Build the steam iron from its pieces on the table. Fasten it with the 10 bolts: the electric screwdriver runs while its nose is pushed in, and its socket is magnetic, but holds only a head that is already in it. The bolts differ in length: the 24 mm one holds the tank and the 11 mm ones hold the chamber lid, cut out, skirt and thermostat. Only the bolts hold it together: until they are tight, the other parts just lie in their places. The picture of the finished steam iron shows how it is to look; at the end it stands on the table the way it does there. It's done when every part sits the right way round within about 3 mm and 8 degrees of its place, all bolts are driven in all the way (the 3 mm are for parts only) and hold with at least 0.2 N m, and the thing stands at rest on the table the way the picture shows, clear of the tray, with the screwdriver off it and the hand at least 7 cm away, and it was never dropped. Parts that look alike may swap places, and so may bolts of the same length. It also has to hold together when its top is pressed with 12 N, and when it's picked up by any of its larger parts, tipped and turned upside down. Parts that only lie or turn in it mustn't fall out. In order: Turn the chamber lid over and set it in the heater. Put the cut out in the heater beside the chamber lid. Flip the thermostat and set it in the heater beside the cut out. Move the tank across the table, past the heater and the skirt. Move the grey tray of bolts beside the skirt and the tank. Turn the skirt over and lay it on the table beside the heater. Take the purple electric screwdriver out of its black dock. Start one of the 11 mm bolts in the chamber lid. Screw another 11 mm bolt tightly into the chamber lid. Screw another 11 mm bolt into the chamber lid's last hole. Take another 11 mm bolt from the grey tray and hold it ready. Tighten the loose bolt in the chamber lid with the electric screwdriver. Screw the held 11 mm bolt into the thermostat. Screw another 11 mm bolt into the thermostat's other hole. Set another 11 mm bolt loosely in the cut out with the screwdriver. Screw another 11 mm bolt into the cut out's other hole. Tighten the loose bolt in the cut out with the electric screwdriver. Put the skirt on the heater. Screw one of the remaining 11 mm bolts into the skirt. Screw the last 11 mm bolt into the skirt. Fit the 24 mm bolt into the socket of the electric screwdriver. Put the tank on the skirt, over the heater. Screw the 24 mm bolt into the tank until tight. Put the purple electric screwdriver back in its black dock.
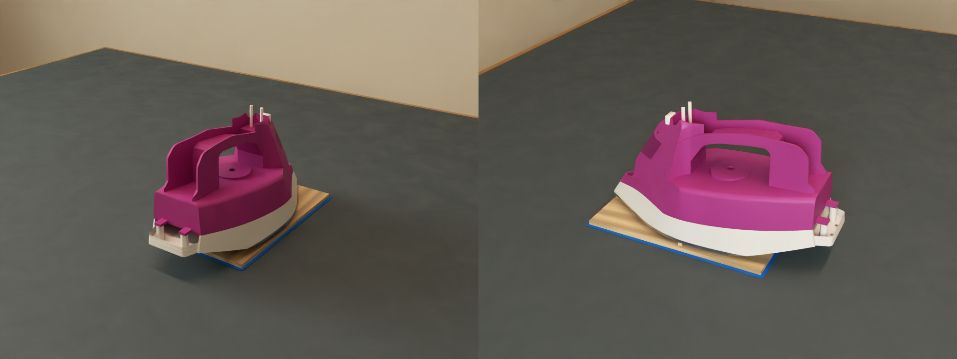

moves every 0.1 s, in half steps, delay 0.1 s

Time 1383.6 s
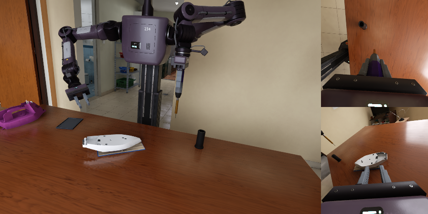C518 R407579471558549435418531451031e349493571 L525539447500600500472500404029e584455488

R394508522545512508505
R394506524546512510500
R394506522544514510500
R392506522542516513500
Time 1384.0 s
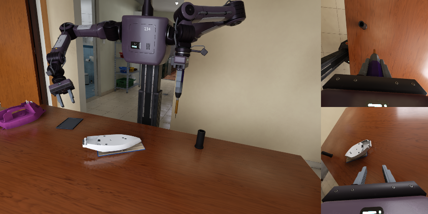C518 R383581475549572450413539471046e348488574 L524539447500600500472500404029e584455488

R394506522540516515508
R396504520541516517500
R394504522541518517503e496504442
R394504524539518517500
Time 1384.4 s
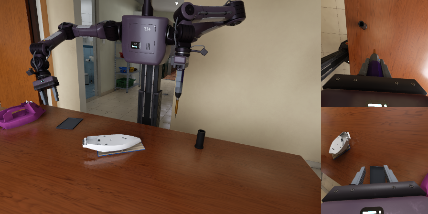C518 R359582480535588470407536495054e348488569 L524539447500600500472500404029e584455488

R392500522537518519500
R394502522537520523500
R394502522536520525500
R396504522536520525500e519496401
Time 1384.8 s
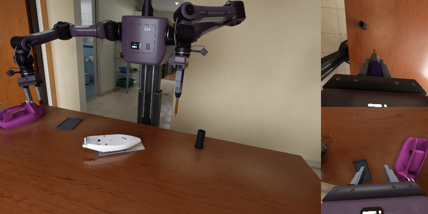C518 R335582485520598492404521518057e348489556 L524539447500600500472500404029e584455488

R402502521533520524500e528490391 Le496498497
R408496518527518523500e537494388
R428500518523512519500
R455510508514506514500
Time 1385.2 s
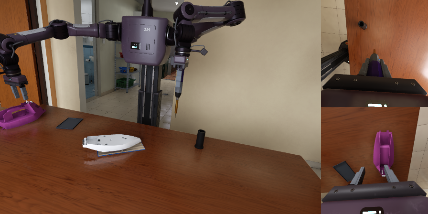C518 R314583490505599514407500536057e353488535 L524539447500600500472500404029e584455488

R482520502e532524449
R496514501501498504500
hold
hold
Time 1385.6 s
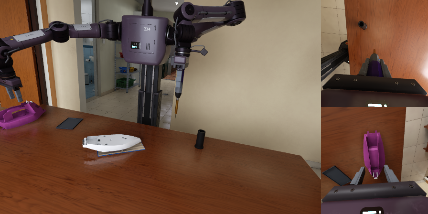C518 R307586491500598520408492538057e359491525 L524539447500600500472500404029e585455488

hold
hold
hold
hold
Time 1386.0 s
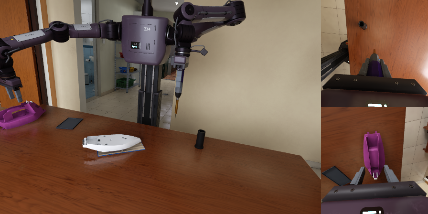C518 R307586491499598520408491538057e358491525 L524539447500600500472500404029e584455488

hold
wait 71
R505502505
R505514509
R506526513500502500500
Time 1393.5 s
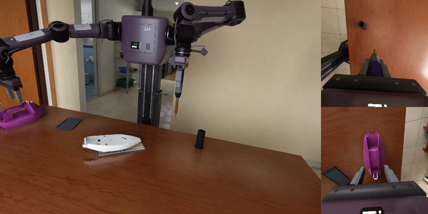C518 R307586491499598520408491538057e358491525 L524539447500600500472500404029e584455488

R506530513
R503528510
R503526508
R503524510
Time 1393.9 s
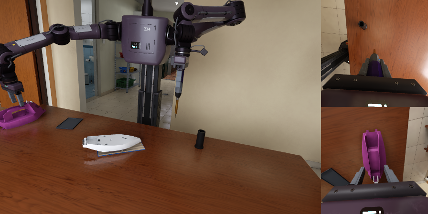C518 R307593493499598520408491539057e359495525 L524539447500600500472500404029e584455488

R503524510
R503524510
R503522510
R505518507
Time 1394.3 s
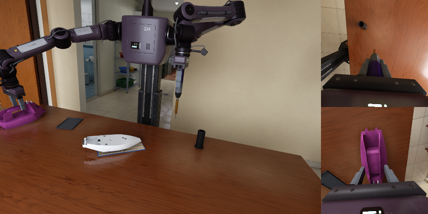C518 R307599494499598520408491539057e362500523 L524539447500600500472500404029e584455488

R505508507
hold
hold
R504496503500500500460
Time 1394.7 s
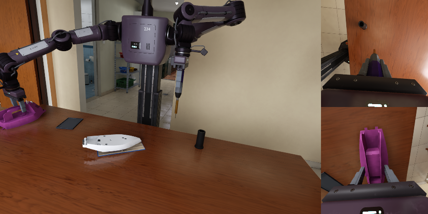C518 R307602495499598520408491539057e363502523 L524539447500600500472500404029e584455488

R503498504500500500460
R504498503500500500460
R505496505500500500460
R505496505500500500464
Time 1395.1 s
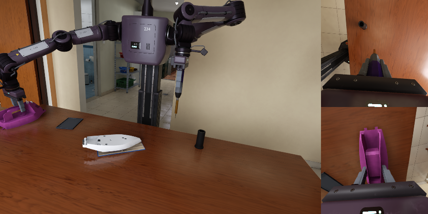C518 R307602494499598520408491539037e363503522 L524539447500600500472500404029e584455488

hold
hold
hold
hold
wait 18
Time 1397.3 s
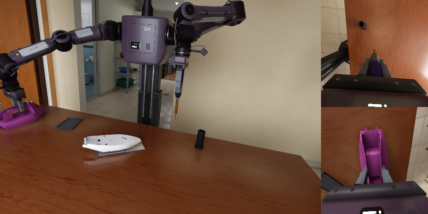C518 R307602494500598520408492539036e363503522 L524539447500600500472500404029e585455488

hold
hold
hold
hold
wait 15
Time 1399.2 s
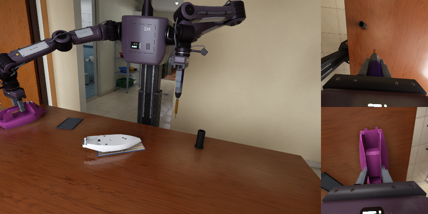C518 R307602495500598520408492539036e363503522 L524539447500600500472500404029e584455488

hold
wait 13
R504488503
R504474503
R504466503
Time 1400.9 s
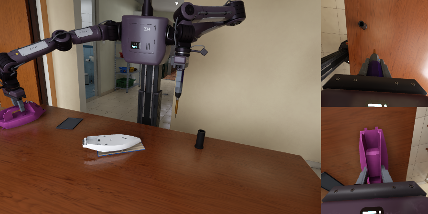C518 R307601494500598520408491539036e363502522 L524539447500600500472500404029e584455488

R505466505
R519476504500502500500
R540484499498506500500
R563488492498510500500
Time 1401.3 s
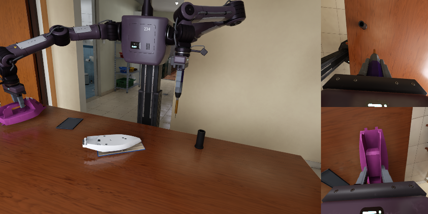C518 R309596494500598520409491540036e358496527 L524539447500600500472500404029e585455488

R581484487496512501500
R595484485496514501500
R599484483496516499500
R601486483496516499500
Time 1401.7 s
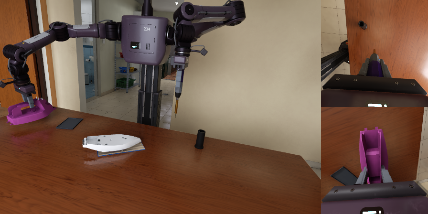C518 R327593491500599517413492549036e352490539 L524539447500600500472500404029e584455488

R599488483496516499500
R599488485496516501500
R599486485498516500500
R599486485498516500500
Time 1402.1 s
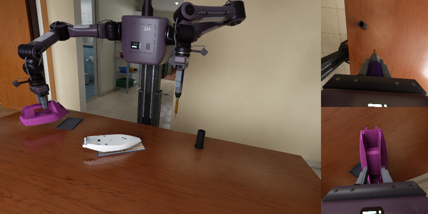C518 R348591487502599514420493560036e351490543 L524539447500600500472500404029e584455488

R599486483496516499500
R597488483496516499500
R596488481496516501500
R598486481496516501500
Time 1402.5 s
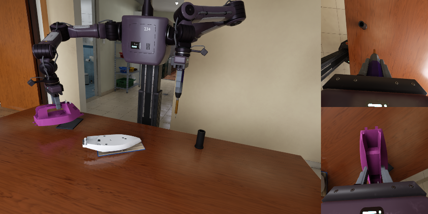C518 R370589483503599511428495569036e351491542 L524539447500600500472500404029e584455488

R597486483496516501500e515500460
R597486485496516503500e519490449
R597486483496516503500e525490442
R596486481496514501500e528488440
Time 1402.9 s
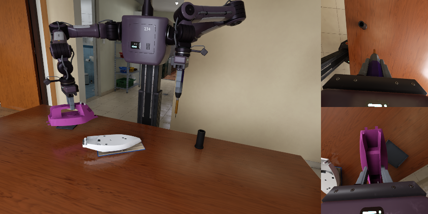C518 R391586478503600507437496578036e354491534 L524539447500600500472500404029e584454488

R595486483496516501500
R595486483496516503500e540490434
R595486483498516502500e547484431
R593484484496516503500
